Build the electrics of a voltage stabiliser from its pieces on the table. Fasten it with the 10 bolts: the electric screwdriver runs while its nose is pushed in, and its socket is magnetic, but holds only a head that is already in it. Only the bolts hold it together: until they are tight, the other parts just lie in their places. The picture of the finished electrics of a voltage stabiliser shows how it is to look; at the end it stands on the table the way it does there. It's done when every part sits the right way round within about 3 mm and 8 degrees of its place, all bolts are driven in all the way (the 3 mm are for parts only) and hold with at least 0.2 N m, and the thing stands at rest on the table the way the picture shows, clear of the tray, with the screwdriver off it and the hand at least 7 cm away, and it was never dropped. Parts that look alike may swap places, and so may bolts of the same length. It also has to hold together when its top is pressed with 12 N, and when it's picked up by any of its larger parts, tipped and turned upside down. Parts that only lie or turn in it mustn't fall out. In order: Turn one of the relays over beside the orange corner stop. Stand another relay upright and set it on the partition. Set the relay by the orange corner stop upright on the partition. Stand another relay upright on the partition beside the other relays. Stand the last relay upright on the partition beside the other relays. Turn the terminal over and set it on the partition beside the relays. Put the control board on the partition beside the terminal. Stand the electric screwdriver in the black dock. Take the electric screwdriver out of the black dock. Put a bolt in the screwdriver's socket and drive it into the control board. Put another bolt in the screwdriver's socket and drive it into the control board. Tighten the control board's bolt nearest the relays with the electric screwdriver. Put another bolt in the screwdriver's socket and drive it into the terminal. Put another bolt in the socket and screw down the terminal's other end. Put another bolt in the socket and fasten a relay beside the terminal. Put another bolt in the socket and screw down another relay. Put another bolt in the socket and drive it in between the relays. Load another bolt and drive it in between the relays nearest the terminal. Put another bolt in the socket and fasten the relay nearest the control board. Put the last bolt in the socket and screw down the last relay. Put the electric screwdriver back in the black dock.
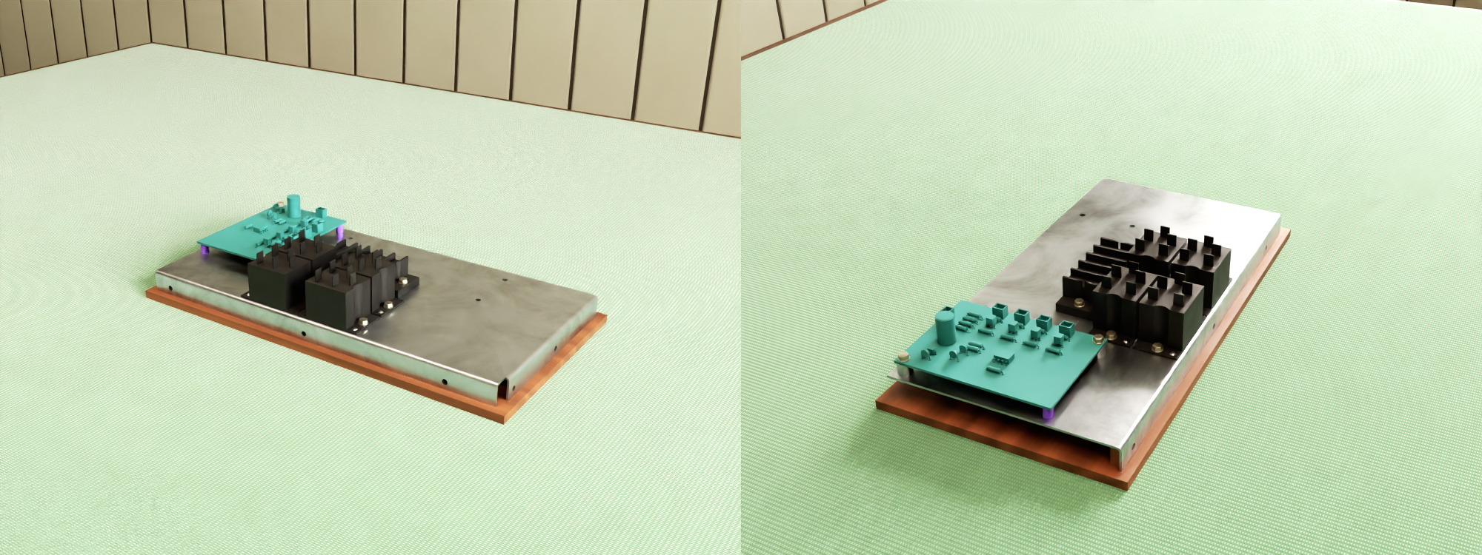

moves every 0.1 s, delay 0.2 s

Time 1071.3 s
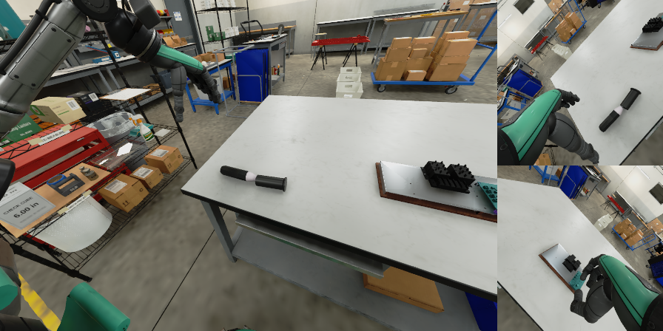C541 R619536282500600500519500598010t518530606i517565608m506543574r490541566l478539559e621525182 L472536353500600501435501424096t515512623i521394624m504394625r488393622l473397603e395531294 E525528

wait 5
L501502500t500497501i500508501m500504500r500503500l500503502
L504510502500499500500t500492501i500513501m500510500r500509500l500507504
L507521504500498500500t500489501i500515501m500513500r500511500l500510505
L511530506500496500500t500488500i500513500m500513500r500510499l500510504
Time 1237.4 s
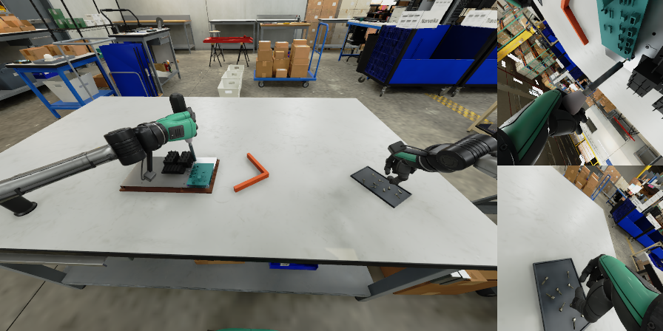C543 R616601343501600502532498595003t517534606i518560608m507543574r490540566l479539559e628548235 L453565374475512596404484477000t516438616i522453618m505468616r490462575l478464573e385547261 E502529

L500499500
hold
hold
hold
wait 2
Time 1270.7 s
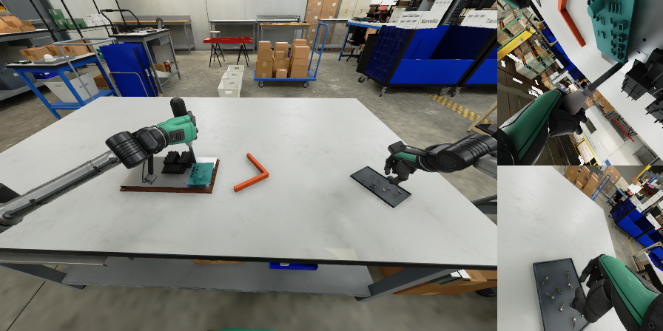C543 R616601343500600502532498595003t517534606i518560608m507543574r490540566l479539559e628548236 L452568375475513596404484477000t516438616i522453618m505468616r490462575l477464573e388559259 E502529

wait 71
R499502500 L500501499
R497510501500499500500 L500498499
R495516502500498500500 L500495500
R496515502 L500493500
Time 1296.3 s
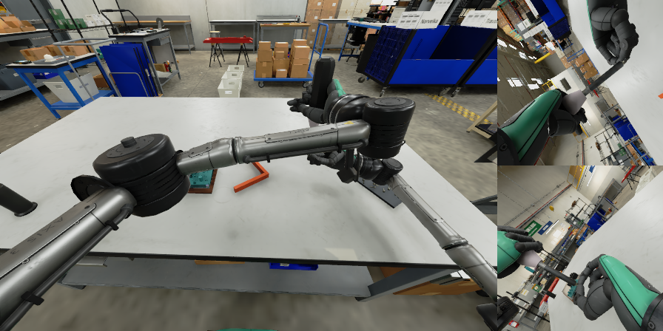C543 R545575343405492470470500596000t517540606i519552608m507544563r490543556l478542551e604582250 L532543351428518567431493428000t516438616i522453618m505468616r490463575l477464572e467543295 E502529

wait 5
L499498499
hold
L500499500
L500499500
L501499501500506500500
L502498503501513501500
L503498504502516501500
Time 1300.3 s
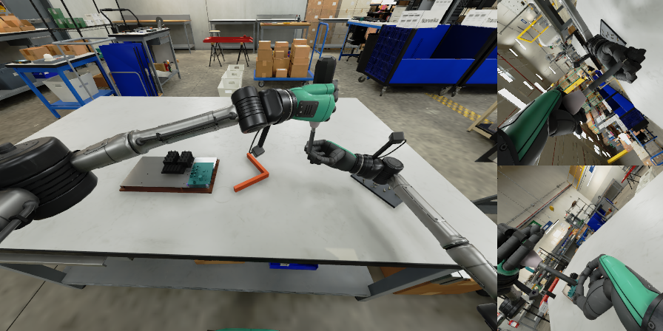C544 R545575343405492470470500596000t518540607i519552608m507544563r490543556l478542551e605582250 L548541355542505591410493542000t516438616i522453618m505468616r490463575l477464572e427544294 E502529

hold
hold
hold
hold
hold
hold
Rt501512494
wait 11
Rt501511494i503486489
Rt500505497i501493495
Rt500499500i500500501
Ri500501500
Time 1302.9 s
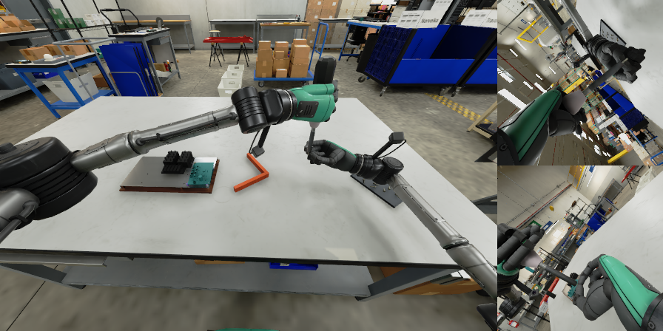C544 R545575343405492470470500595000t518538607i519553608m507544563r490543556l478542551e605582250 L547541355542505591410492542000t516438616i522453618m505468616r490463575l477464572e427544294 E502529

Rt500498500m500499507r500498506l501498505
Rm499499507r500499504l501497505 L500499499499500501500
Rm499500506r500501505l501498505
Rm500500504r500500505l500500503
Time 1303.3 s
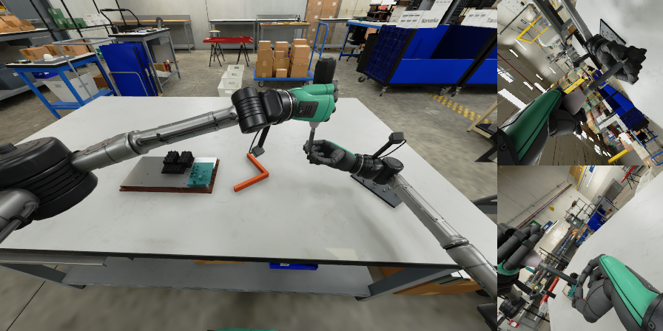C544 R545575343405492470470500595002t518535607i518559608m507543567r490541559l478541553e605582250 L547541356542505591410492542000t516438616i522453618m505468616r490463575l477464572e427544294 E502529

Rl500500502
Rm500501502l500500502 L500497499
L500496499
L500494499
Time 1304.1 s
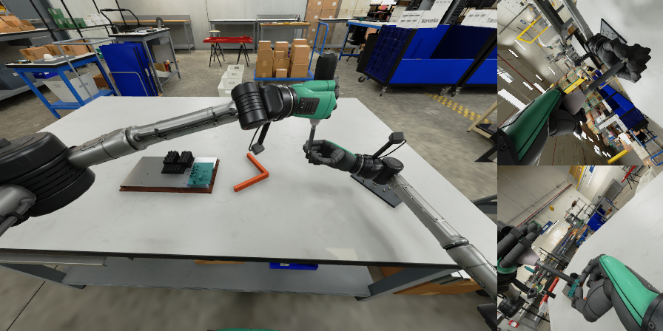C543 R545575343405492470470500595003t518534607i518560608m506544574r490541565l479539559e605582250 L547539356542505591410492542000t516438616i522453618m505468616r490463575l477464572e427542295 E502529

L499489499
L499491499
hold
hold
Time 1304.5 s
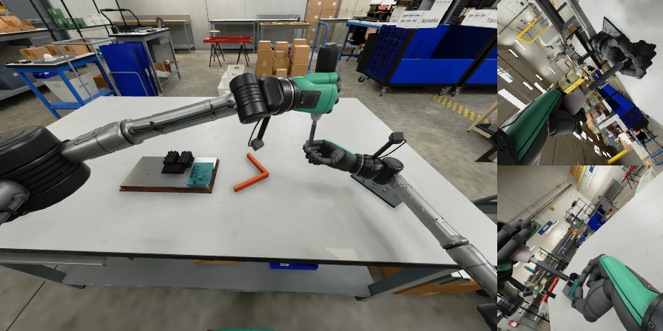C543 R545575343405492470470500595003t518534607i518560608m506544574r490541565l479539559e605582250 L547536355542506591410492542000t516438616i522453618m505468616r490463575l477464572e427540295 E502529

hold
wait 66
R502500500t499499500i500501500 L497499499
R510501503501499499500 L489501498499499501500
R519501505501497496500 L480503498499497501500
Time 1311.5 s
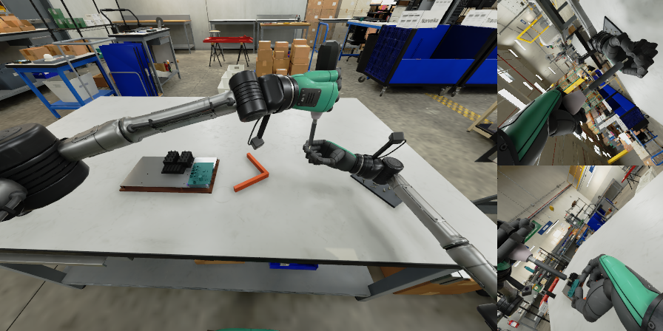C544 R545575343405492470470500595003t518534607i518560608m506544574r490541565l479539559e605582250 L547535355542505591410492542000t516438616i522453618m505468616r490463575l477464572e427539295 E502529

R526502505503495491500 L471505498499495501500
R530503504505492486500 L464507498499493501500
R531503502507491484500 L457508496499491502500
R529503499508490484500 L453509496498490502500
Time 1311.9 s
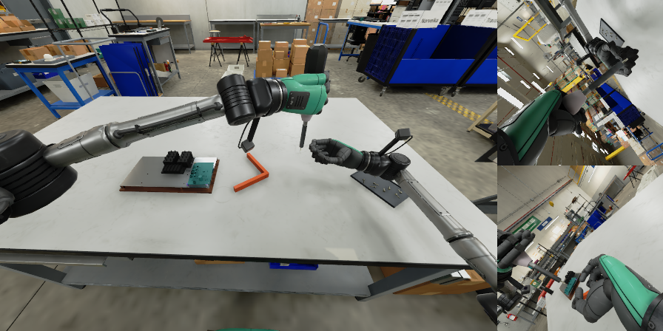C544 R552576344406499467467500594004t517534607i518561608m506544574r490541565l479539559e605579254 L539537355538506592408491539000t516438616i522453618m505468616r490463575l477464572e421541292 E502529

R526503497508490485500 L451510496498489502500
R524503497508490485500 L451510496498488502500
R524503497509491485500 L451510496498488502500
R524502498510491485500 L450510497498488502500
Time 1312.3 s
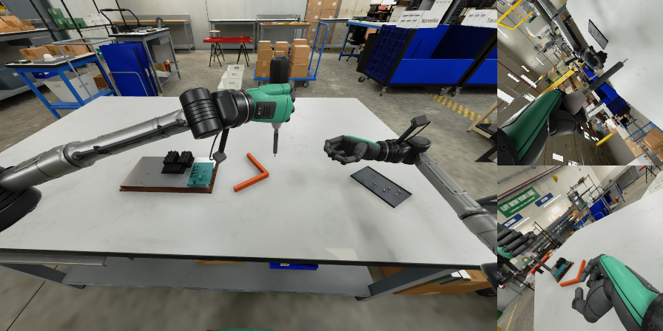C543 R564579344414523455454500589004t517534607i518561608m506544574r490541565l479539559e606570262 L520541354525508596404490526000t516438616i522453618m505468616r490463575l477464572e408546285 E502529

R523502498510490485500 L449510496498487503500
R521501498510490486500 L449511496498487503500
R520502497511490487500 L451510496498488502500
R521503497512490487500 L453509496498489501500
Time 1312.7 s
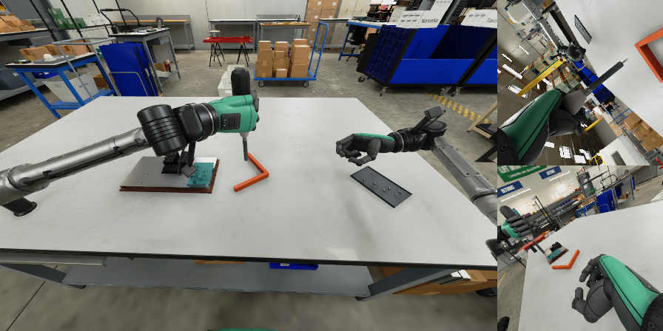C543 R575581343428547449443500582004t517534607i518561608m506544574r490541565l479539559e606562267 L498546353508510599401487510000t516438616i522453618m505468616r490463575l477464572e395548274 E502529

R522504497512490487500 L457508496498491501500
R522504497512491487500 L461509497498492501500
R522503497512491488500 L468510498498494501500
R521503497513490489500 L476512498498496501500
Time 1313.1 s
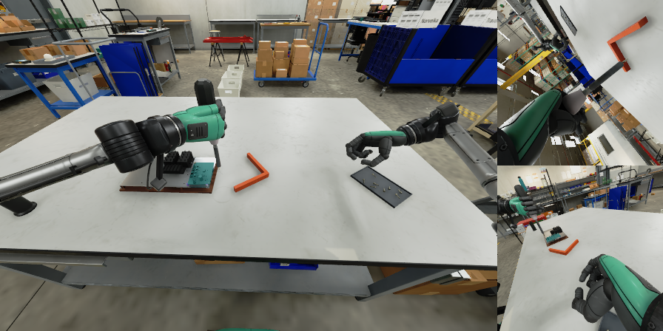C544 R583583342443565449433499574004t517534607i518561608m506544574r490541565l479539559e607557271 L480550352495511599401485496000t516438616i522453618m505468616r490463575l477464572e386547261 E502529

R522504496514490489500 L487513499
R522504495514491489500e512494490 L495513500499499500500
R523504496514491490500 L499508500
R523504497514491491500
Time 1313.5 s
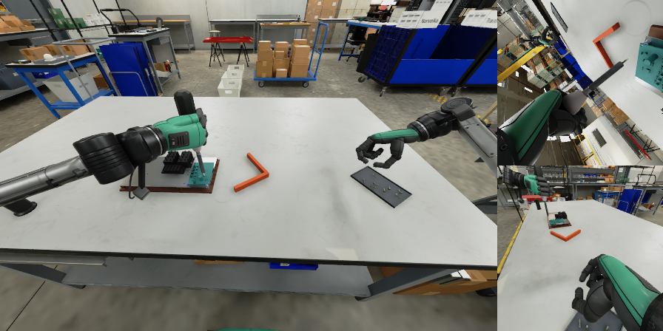C543 R594586340465583457422499562004t517534607i518561608m506544574r490541565l479539559e609554270 L468556351488513598402484490000t516438616i522453618m505468616r490463575l477464572e381545254 E502529

R523506497515491491500
R524507496515490492500
R525508494515490493500
R525510493515491493500
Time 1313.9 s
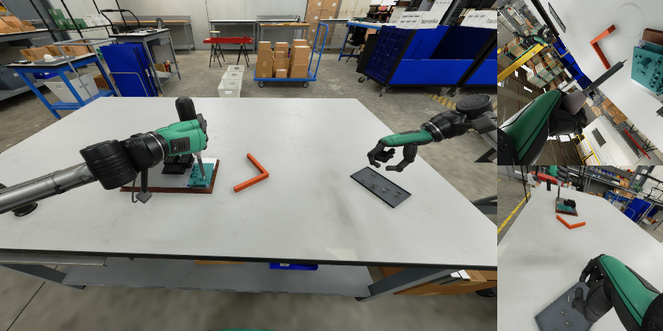C543 R605589340482594473414499551004t517534607i518561608m506544574r490541565l479539559e613552265 L467559351487513598402484489000t516438616i522453618m505468616r490463575l477464572e381546254 E502529

R521515494515492493500
R515518495513493495500
R508519497508495497500
R502516499504497499500
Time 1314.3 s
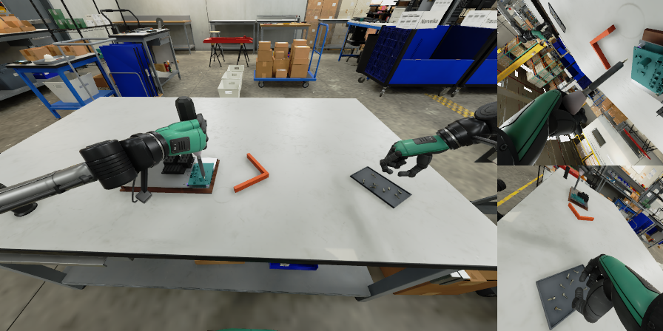C543 R615594338495600492408498539004t517534607i518561608m506544574r490541565l479539559e618554258 L467559351487513598402484489000t516438616i522453618m505468616r490463575l477464572e381546254 E502529

R500509500
hold
hold
hold
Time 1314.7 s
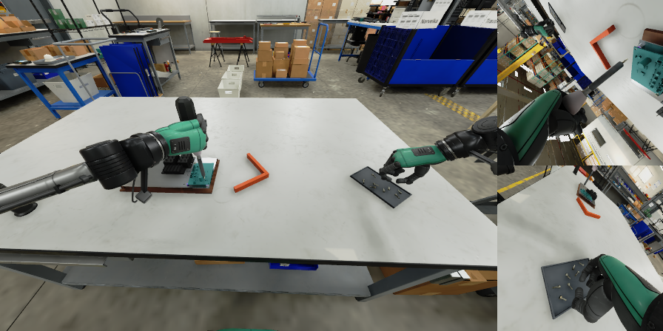C543 R617601338498600500406498534004t517534607i518561608m506544574r490541565l479539559e619556255 L467559351487513598402484489000t516438616i522453618m505468616r490463575l477464572e381546254 E502529

hold
hold
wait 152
L502499500
L504500501
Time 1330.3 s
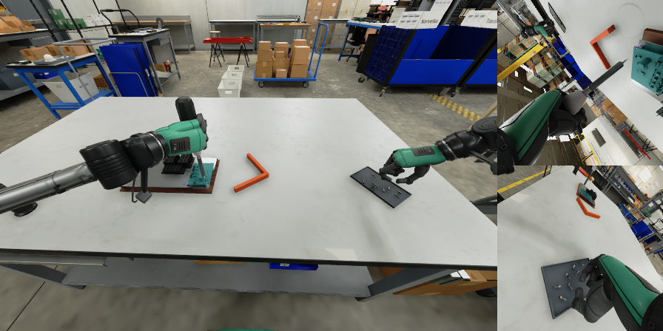C543 R618601338498600500406498534004t517534607i518561608m506544574r490541565l479539559e619556255 L467559351487513598402484489000t516438616i522453618m505468616r490463575l477464572e381546254 E502529

L505501501
L505501502
L505501502
L504501502
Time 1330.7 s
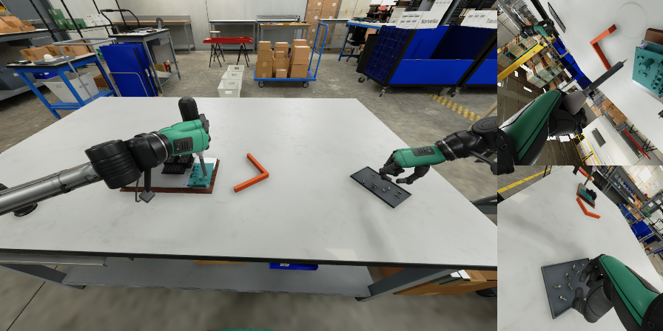C543 R617601338498600500406498534004t517534607i518561608m506544574r490541565l479539559e619556255 L469559352487513598402484489000t516438616i522453618m505468616r490463575l477464572e382547255 E502529

L505501501
L505501501
L504502501
L502504501
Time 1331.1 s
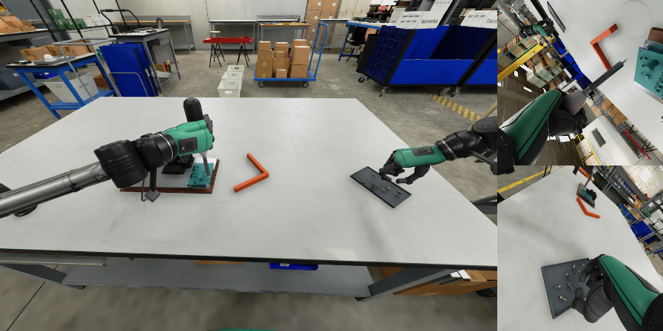C543 R618601338498600500406498534004t517534607i518561608m506544574r490541565l479539559e619556255 L471560353487513598402484489000t516438616i522453618m505468616r490463575l477464572e384549257 E502529

L501505500
L500505499
L500504499
L500504500
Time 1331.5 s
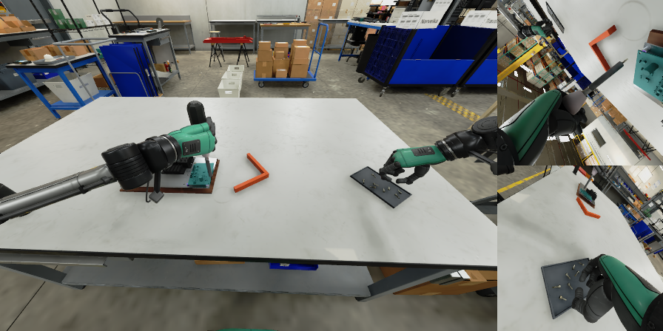C543 R618601338498600500406498534004t517534607i518561608m506544574r490541565l479539559e619556255 L472562354487513598402484489000t516438616i522453618m505468616r490463575l477464572e384550258 E502529

L500504500
L500504499
L500504499
L500503499
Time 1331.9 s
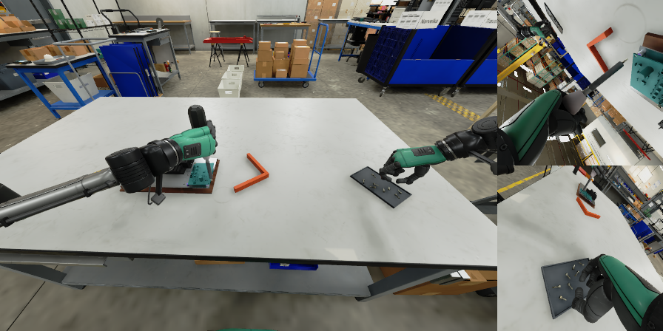C543 R618601338498600500406498534004t517534607i518561608m506544574r490541565l479539559e619556255 L472564354487513598402484489000t516438616i522453618m505468616r490463575l477464572e385551258 E502529

L500503499
L500502499
hold
hold
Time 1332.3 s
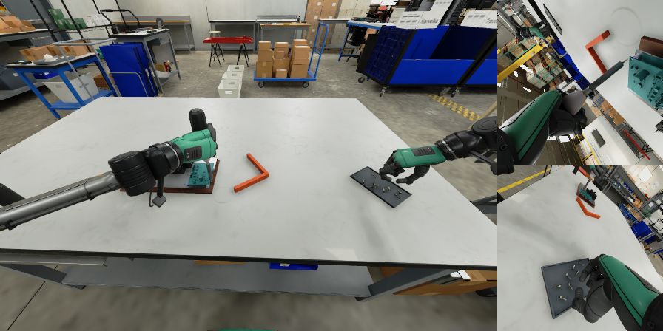C543 R618601338498600500406498534004t517534607i518561608m506544574r490541565l479539559e619556255 L472566354487513598402484489000t516438616i522453618m505468616r490463575l477464572e385552258 E502529

L500499499
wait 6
L498499500
hold
L497499500
L498499499
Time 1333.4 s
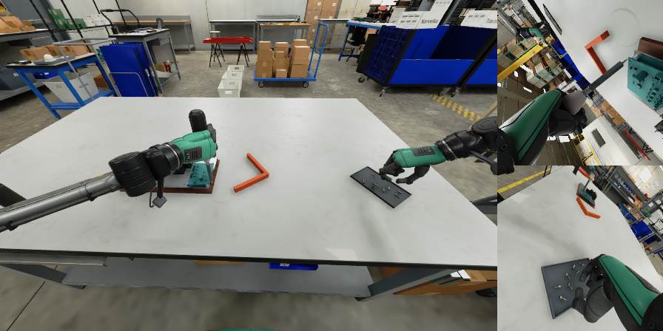C543 R617601338498600500406498534004t517534607i518561608m506544574r490541565l479539559e619556255 L472567354487513598402484489000t516438616i522453618m505468616r490463575l477464572e385552257 E502529

L498498499
L499498499
L499498499
L499499499
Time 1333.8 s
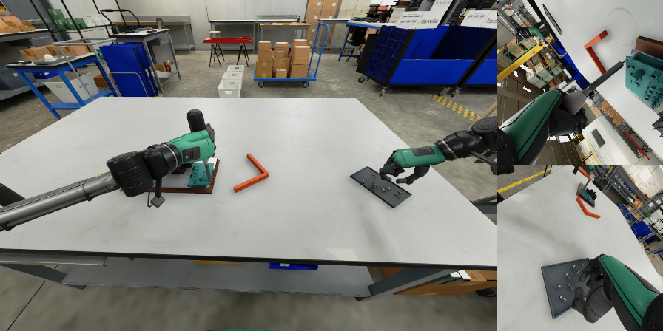C543 R618601338498600500406498534004t517534607i518561608m506544574r490541565l479539559e619556255 L470567354487513598402484489000t516438616i522453618m505468616r490463575l477464572e384552257 E502529

L499499499
hold
hold
hold
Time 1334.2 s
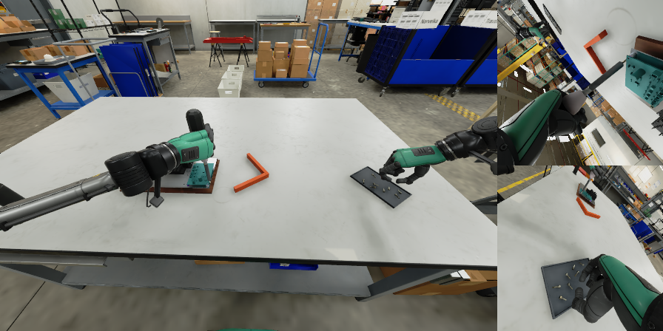C543 R618601338498600500406498534004t517534607i518561608m506544574r490541565l479539559e619556255 L470566354487513598402484489000t516438616i522453618m505468616r490463575l477464572e384551256 E502529

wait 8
L501499499
L502499499
L501495499
L500492499
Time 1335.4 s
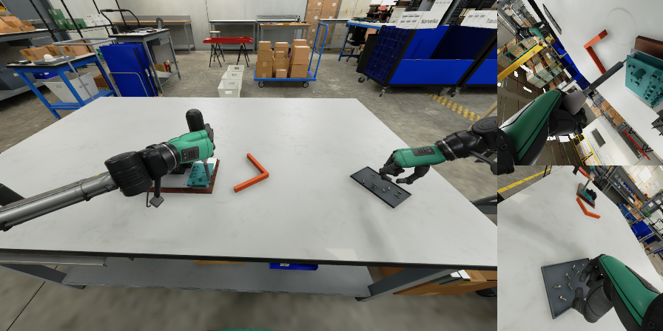C543 R618601338498600500406498534004t517534607i518561608m506544574r490541565l479539559e619556255 L470567354487513598402484489000t516438616i522453618m505468616r490463575l477464572e384551256 E502529

L498489499
L497489498
L495489495
L494491492
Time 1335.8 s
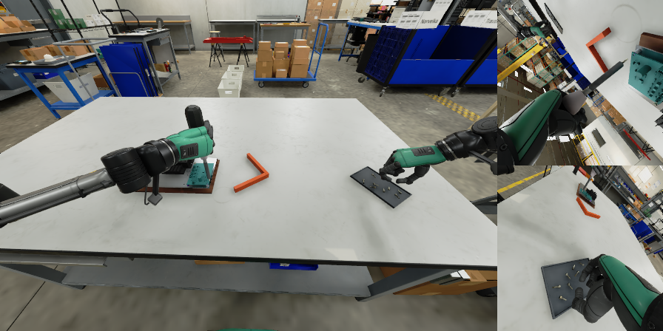C543 R617601338498600500406498534004t517534607i518561608m506544574r490541565l479539559e619556255 L470564354487513598402484489000t516438616i522453618m505468616r490463575l477464572e384551257 E502529

L496494493
hold
hold
hold
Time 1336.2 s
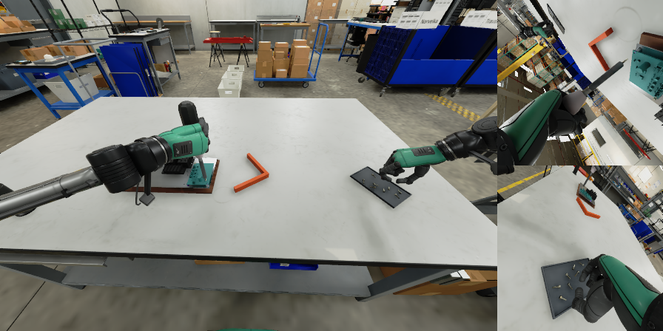C543 R618601338498600500406498534004t517534607i518561608m506544574r490541565l479539559e619556255 L468561351487513598402484489000t516438616i522453618m505468616r490463575l477464572e382548254 E502529

hold
L500499499
hold
hold
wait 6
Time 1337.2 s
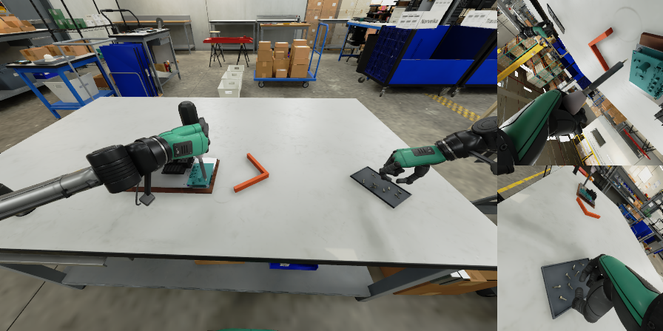C543 R618601338498600500406498534004t517534607i518561608m506544574r490541565l479539559e619556255 L468561351487513598402484489000t516438616i522453618m505468616r490463575l477464572e382548254 E502529

hold
hold
hold
hold
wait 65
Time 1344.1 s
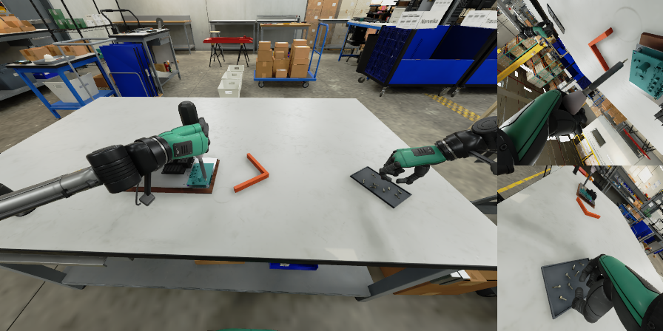C543 R618601338498600500406498534004t517534607i518561608m506544574r490541565l479539559e619556255 L468561351487513598402484489000t516438616i522453618m505468616r490463575l477464572e382548254 E502529

hold
hold
hold
hold
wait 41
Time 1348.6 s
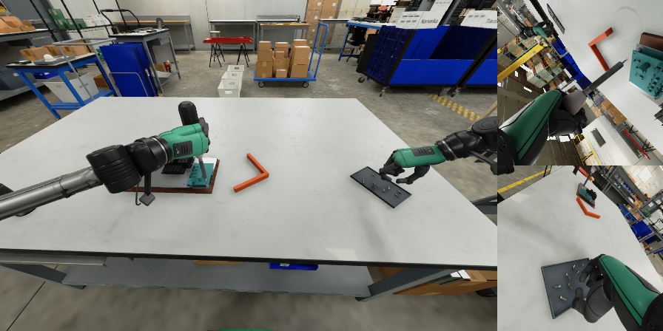C543 R618601338498600500406498534004t517534607i518561608m506544574r490541565l479539559e619556255 L468561351487513598402484489000t516438616i522453618m505468616r490463575l477464572e382548254 E502529

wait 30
L501500500
L502502500
L502504501
L502504500
L501505500
L500505499
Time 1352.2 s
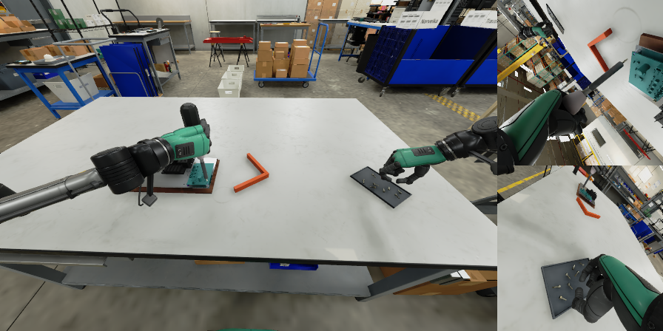C543 R617601338498600500406498534004t517534607i518561608m506544574r490541565l479539559e619556255 L469562352487513598402484489000t516438616i522453618m505468616r490463575l477464572e382549255 E502529

L500503499
hold
L500499499
L500500499
